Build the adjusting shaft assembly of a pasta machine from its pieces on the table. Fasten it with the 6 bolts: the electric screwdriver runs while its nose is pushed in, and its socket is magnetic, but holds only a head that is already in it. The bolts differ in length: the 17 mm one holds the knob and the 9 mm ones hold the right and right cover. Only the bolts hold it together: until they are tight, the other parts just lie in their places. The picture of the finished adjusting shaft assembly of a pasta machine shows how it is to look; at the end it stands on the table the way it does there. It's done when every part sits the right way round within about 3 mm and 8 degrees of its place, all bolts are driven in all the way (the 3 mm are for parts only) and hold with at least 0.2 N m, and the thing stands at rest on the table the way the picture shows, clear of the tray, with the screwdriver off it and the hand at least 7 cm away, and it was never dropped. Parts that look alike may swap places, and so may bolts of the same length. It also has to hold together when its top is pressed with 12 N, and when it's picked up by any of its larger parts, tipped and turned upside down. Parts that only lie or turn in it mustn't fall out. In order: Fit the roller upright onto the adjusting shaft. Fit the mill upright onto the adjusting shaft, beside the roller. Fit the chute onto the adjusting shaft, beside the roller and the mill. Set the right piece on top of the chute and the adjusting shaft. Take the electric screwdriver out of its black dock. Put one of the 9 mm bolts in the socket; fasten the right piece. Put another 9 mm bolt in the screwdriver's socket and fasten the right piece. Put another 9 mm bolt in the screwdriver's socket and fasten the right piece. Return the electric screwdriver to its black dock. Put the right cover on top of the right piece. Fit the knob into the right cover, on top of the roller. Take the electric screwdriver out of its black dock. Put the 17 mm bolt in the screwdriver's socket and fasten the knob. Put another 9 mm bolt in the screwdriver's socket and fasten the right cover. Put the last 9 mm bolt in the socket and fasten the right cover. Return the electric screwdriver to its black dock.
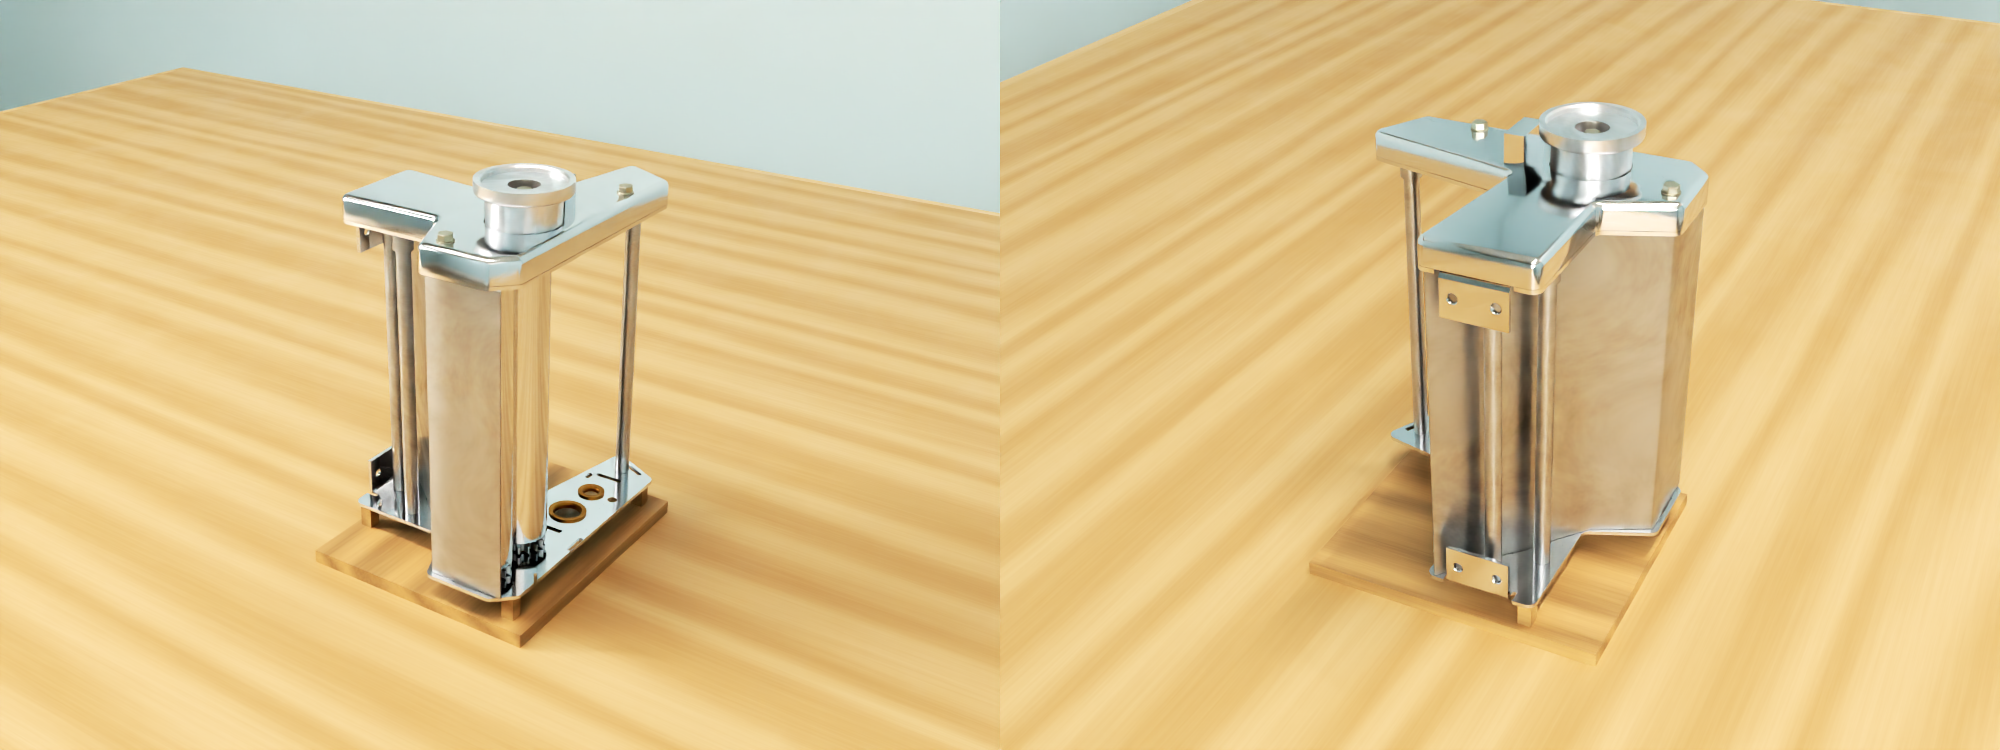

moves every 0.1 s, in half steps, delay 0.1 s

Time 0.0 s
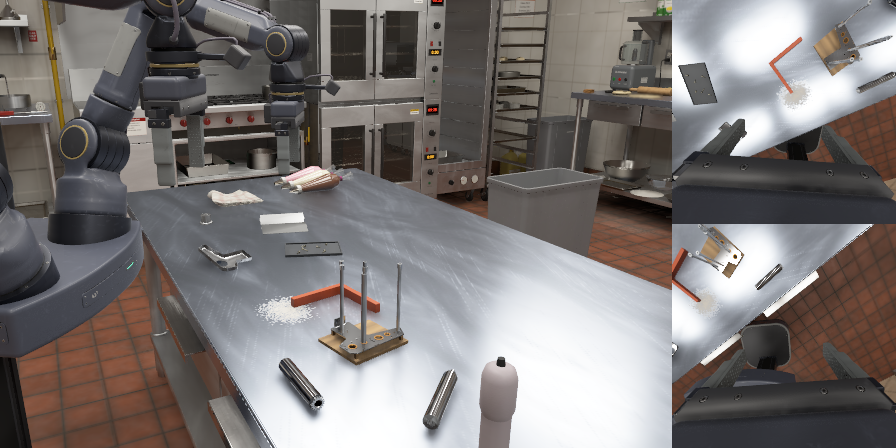C517 R447545446500600499491499400110e373474426 L476561538500600500491500400110e409478570

R498498500 L498498500
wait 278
B501498501
B502492505
B505483511
B507475517
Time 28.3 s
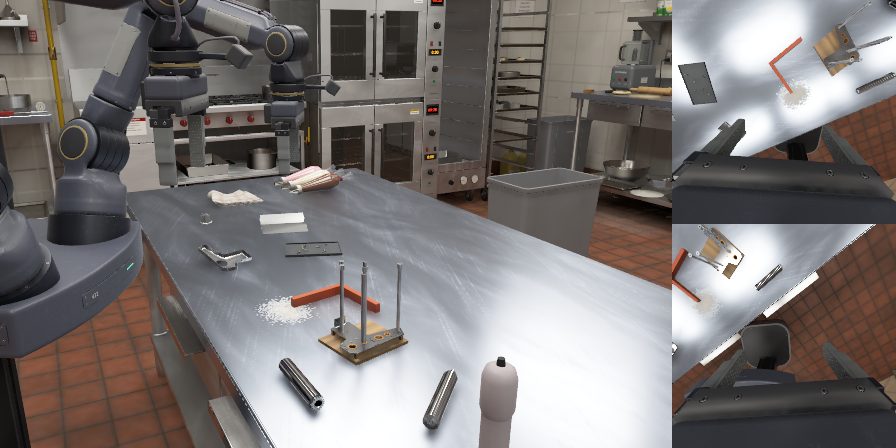C517 R448544446500600499492499400110e373474425 L476561537500600500492500400110e409478569

B510467522
B512460527
B515452531
R498500498 B517446536
